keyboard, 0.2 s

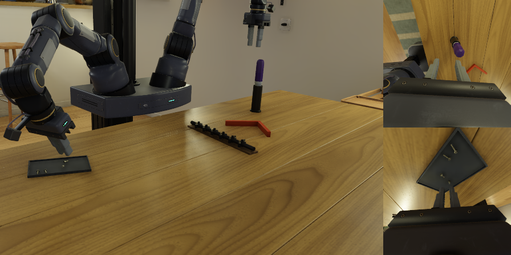R -309 353 883, 20 87 46, -92 0 40, 11. L 266 114 1565, -1 100 0, 59 1 -81, 38. Base. Camera 397, 1 30 95, 100 -5 0

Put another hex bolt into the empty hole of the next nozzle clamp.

R> a8 f4 s4 i1
